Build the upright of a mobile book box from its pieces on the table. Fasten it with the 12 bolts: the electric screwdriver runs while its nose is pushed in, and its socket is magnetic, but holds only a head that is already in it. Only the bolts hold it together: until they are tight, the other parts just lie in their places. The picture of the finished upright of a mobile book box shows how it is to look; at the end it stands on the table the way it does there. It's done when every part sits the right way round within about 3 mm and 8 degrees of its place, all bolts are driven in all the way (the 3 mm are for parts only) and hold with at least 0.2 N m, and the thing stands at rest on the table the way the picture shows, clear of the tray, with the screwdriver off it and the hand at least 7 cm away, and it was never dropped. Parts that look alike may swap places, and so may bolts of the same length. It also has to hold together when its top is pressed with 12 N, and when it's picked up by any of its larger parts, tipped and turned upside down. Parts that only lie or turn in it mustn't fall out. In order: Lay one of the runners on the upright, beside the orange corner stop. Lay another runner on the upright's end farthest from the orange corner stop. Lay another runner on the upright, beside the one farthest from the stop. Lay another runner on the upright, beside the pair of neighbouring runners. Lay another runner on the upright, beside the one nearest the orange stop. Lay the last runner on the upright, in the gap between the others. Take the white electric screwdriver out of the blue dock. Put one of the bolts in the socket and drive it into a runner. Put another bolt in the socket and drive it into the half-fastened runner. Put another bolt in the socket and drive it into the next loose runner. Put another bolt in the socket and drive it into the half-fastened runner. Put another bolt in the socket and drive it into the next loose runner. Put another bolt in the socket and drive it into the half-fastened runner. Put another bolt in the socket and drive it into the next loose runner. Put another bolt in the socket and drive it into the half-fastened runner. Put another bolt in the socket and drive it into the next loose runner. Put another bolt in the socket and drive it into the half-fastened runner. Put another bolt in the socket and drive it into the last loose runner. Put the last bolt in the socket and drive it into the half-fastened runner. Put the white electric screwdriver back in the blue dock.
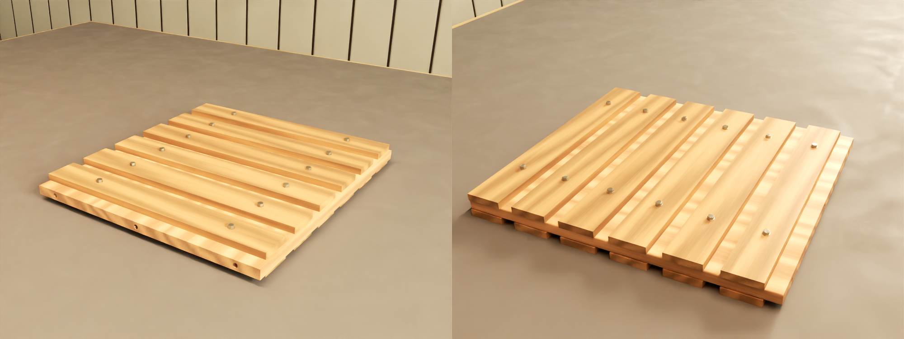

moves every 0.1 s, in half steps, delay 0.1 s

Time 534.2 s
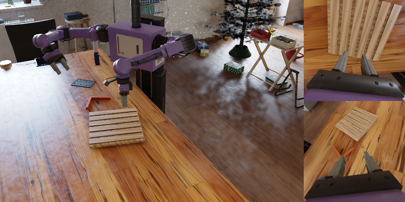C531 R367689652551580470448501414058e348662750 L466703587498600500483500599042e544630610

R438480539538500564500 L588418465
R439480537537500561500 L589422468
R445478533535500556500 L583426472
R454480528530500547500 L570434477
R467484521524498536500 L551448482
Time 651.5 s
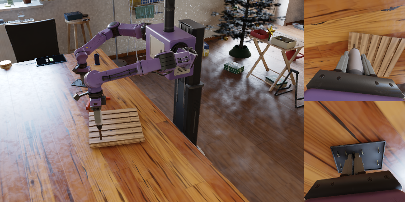C531 R380747721501600499402501521009e433666780 L433708555499600500490500599037e514638568

hold
R500502500500502500491
L500508500
L501510498
hold
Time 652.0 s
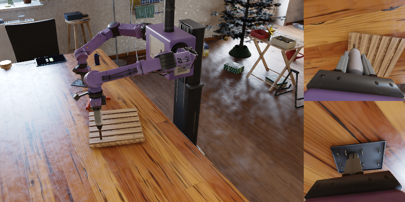C531 R380747721501600499402501521001e433666781 L433708555499600500490500599037e514638568

hold
hold
R498502499
hold
L503508499
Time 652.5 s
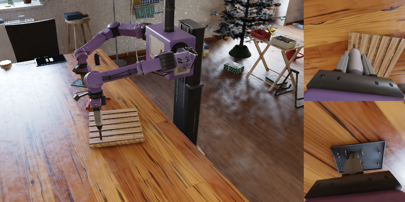C531 R380747721501600499402501521002e433666781 L433709555499600500490500599037e514638568

R498498499
R498492499
R498486499 L500510500
R501482498
R501486498
